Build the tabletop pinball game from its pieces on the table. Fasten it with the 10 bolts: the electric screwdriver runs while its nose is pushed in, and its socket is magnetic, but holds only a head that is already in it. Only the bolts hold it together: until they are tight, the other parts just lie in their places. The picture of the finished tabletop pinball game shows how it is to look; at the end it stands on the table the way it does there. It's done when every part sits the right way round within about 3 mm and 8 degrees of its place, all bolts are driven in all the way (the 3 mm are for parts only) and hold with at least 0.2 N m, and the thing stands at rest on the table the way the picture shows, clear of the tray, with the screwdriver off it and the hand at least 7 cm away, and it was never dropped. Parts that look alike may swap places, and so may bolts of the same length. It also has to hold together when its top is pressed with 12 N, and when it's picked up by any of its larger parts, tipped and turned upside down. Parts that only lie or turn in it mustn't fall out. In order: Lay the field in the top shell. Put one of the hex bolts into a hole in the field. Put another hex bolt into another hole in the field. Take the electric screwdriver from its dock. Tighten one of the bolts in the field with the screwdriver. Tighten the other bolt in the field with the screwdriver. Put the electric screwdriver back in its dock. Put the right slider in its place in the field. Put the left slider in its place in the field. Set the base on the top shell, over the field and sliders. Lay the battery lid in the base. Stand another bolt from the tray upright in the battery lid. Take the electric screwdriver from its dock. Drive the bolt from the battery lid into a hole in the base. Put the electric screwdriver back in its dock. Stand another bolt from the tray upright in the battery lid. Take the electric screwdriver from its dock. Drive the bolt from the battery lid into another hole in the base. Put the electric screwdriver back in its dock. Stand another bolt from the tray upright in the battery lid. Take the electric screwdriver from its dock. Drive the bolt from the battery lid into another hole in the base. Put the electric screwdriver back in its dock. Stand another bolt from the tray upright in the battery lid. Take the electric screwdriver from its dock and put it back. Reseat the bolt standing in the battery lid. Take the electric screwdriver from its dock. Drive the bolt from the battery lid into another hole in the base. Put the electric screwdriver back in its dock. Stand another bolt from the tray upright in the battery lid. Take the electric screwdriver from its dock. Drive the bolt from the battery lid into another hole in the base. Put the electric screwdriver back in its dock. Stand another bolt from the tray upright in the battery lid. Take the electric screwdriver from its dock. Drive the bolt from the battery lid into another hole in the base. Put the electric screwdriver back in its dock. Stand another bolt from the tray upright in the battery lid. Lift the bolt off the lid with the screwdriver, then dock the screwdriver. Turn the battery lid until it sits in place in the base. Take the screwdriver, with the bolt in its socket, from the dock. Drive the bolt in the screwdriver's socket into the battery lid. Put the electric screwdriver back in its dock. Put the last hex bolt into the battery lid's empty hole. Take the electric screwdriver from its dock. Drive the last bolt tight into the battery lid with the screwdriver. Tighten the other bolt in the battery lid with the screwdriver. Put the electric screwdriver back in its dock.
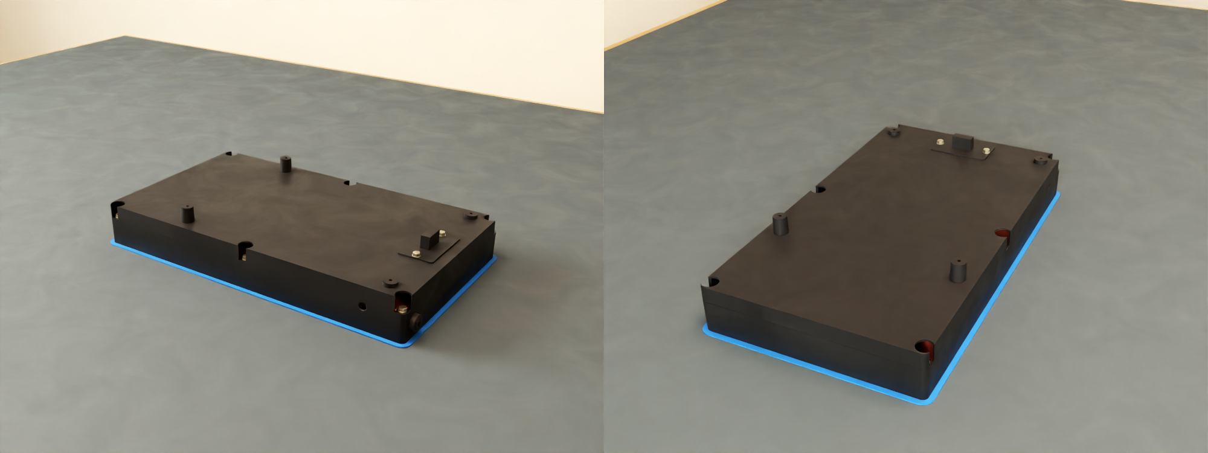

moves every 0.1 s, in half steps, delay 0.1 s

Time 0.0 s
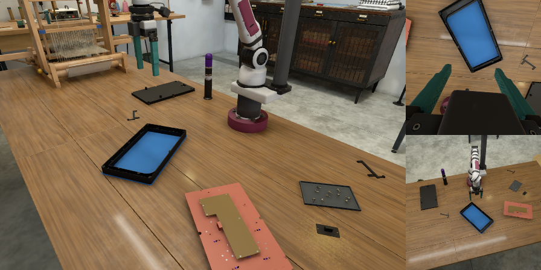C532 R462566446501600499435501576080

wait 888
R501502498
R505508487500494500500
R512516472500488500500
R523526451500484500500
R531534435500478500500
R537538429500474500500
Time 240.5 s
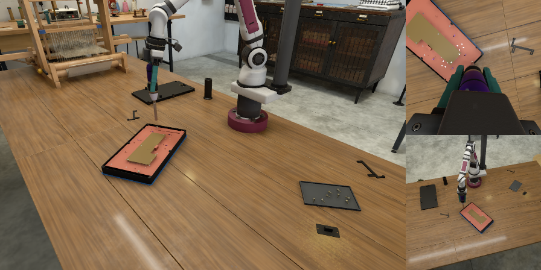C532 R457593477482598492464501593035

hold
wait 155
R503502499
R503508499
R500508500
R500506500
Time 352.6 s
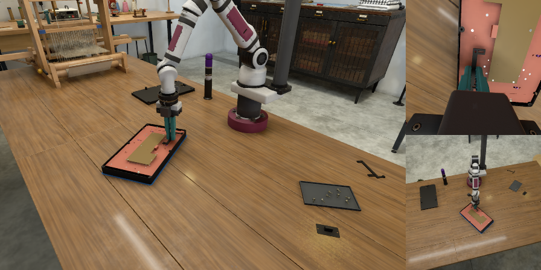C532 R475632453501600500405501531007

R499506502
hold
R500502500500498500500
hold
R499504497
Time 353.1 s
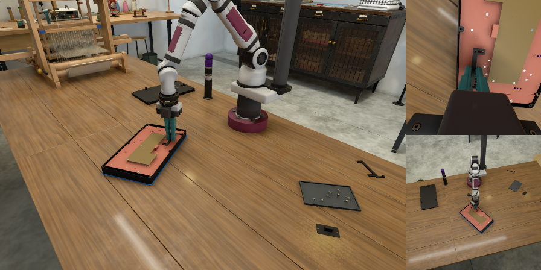C532 R475633453501600500405501531007

R501504498
R503504499
hold
R504500500500502500500
R504500502
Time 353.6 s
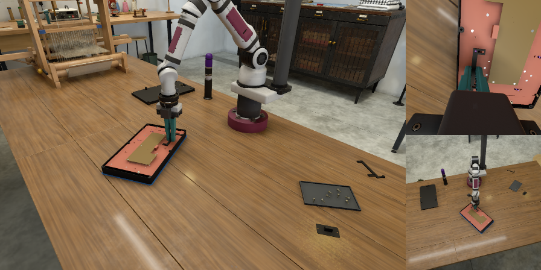C532 R475633453500600500405500531007

R503500504501502498500
R501502503
hold
R500500500
R501500498500500500500
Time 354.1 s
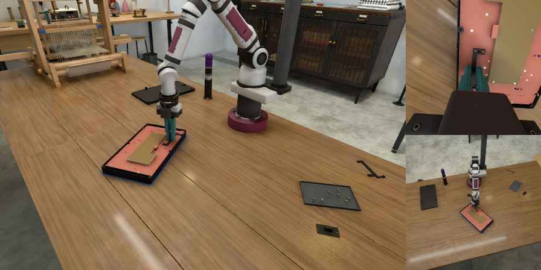C532 R475633453500600500405501532007

R501502498500498500500
R503502499
R504502500
R504502500498498499500
R504504502
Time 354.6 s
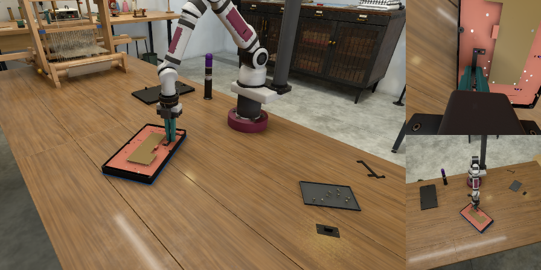C532 R475634453500600500405500532007

R503504504501498498500
hold
R501504503501500498500
hold
R499502502500502500500
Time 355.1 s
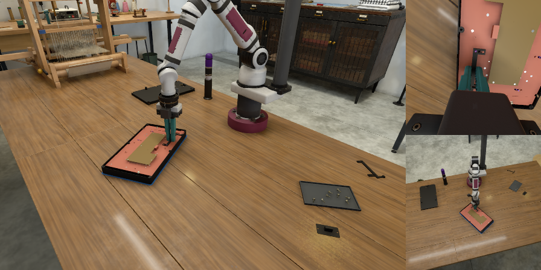C532 R475634453501600499405501531007

R500502500
hold
R502502501
R502502501500500500500
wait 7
R502500501
R502500501500500500514
R502500501500500500508
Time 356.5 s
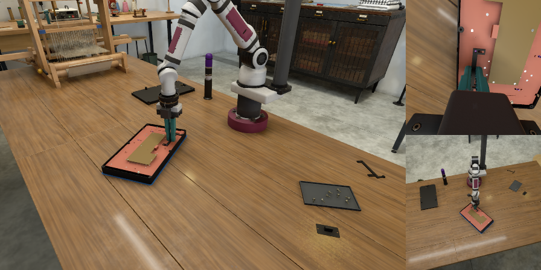C532 R475634453500600499405501532007

hold
hold
hold
hold
R500496500
R500488500
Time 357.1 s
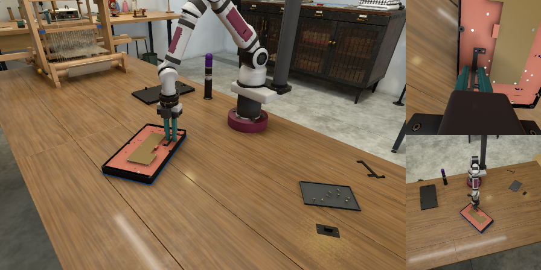C532 R475633453500600499405501532015

R500482500
R500480500
R500484500
R500492500
hold
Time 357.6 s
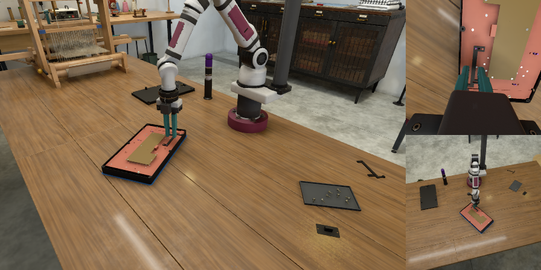C532 R475629453500600499405500532015

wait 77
R502490496
R505476491
R516478470501498498500
R531490444501494498507
R544500428500494500500
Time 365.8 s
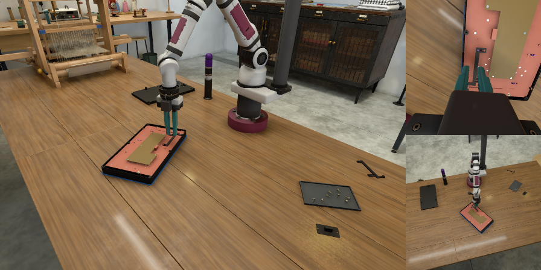C532 R477626450501600500405501531015

R555504420498494499500
R562504419498494499500
R564502423498494499500
R567500426498494499500
R570500430498494499500
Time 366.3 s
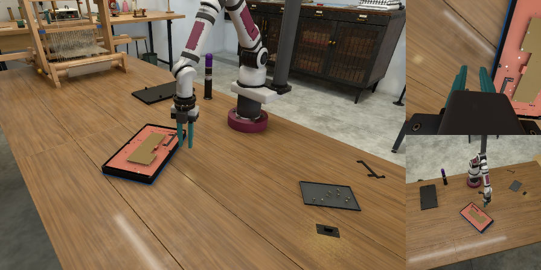C532 R491626430500600501403500526022

R574502435497492496500
R579504437497492496500
R583502439498494499500
R586498443498494499500
R587500448497494496500
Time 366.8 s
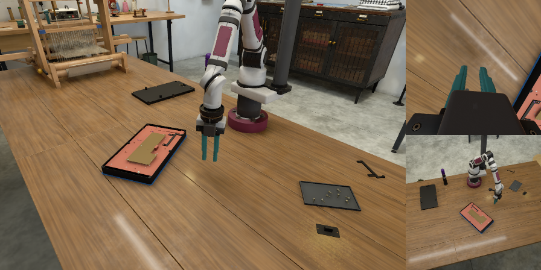C532 R512626412500600501402499520022

R589504454497494496500
R592504462499494497500
R597502469499494497500
R599502474499494497500
R598502476499494497500
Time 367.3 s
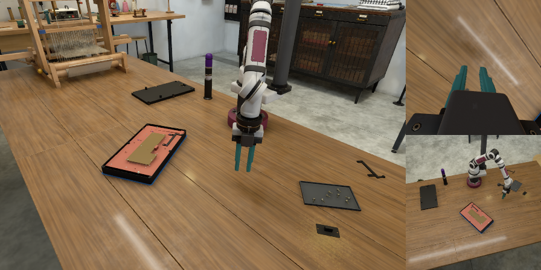C532 R536626400500600501401500514022

R599502479499496497500
R599504481497496496500
R600504489497494496500
R599504495499494497500
R601502500499494497500
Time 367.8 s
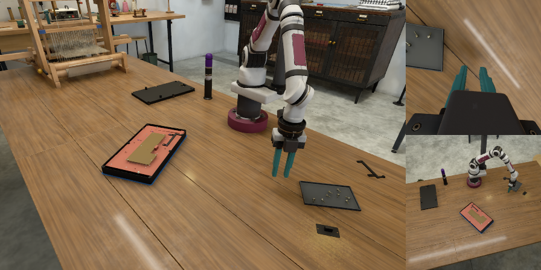C532 R563627395500600500400500509022

R602502507499494497500
R602502512501494498500
R602502512501494498500
R603502514
R603502519500496496500
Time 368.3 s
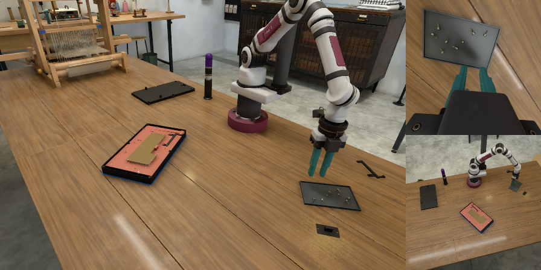C532 R590628397499600500400499504022

R602502525500494496500
R601502531499494497500
R596502536501494498500
R591502538501494498500
R588502538499494497500
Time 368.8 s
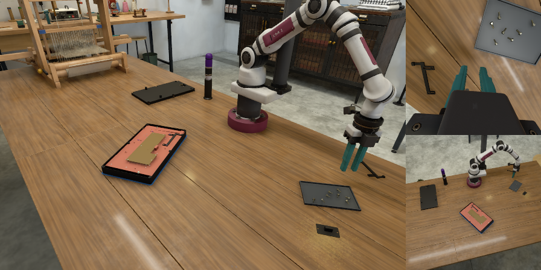C532 R617628404499600500400499499022

R587502540500494496500
R584506543502496496500
R579514547501496498500
R560522537
R530528520
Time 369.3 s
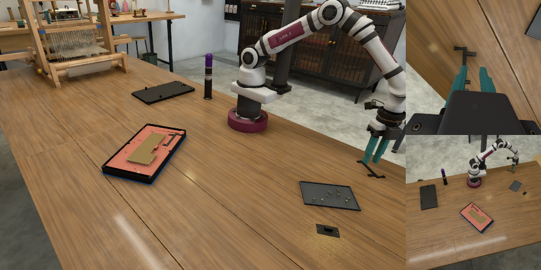C532 R640630415500600500400500494022

R510524507
hold
R500504500
hold
hold
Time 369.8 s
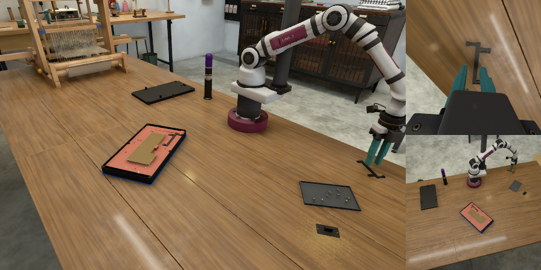C532 R644634418501600500400501494022

R500500500500498500500
hold
hold
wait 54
R496504503
R495512504
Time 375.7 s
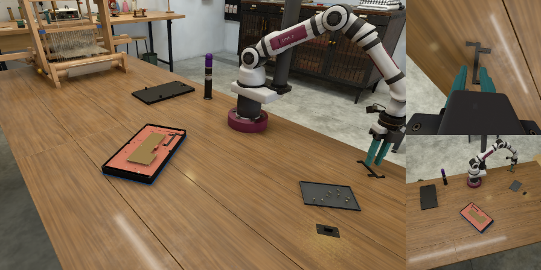C532 R644634418501600500400501493022

R495516502
R496518500
R497516501
R500512500
hold
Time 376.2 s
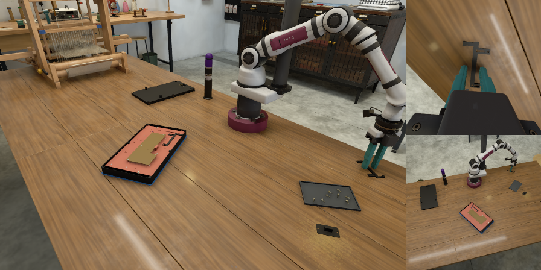C532 R643638418501600500400501493022

R500502500
hold
hold
R500502500500500500478
hold
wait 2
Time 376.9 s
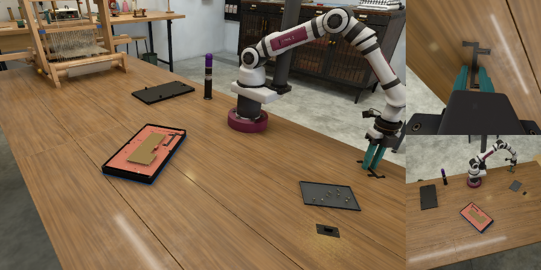C532 R643639418501600500400501493011

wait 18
R500500500
R500486500500502500500
R494470495500506500500
R473466475500518500500
R451472455500530500500
